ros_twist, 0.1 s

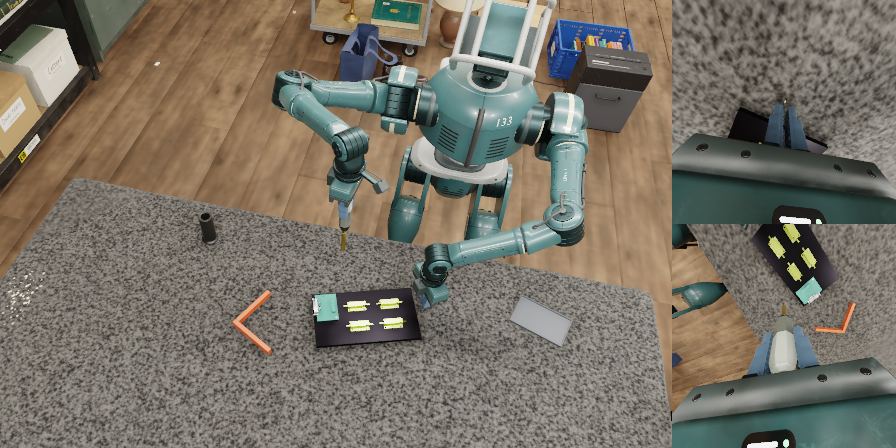R 437 -273 350, -1 0 -100, 99 -16 -1, 27. L 445 -34 32, 0 1 -100, 83 56 0, 5. Base. Camera 1270 -137 1359, -61 -12 -79, -23 97 3

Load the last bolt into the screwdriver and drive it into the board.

right_twist: {linear: {x: 0.000, y: 0.000, z: 0.000}, angular: {x: 0.00, y: 0.00, z: 0.00}}
right_gripper: {position: 0.000}
left_twist: {linear: {x: 0.000, y: 0.000, z: 0.000}, angular: {x: 0.00, y: 0.00, z: 0.00}}
left_gripper: {position: 0.008}
cmd_vel: {linear: {x: 0.000, y: 0.000}, angular: {z: 0.00}}
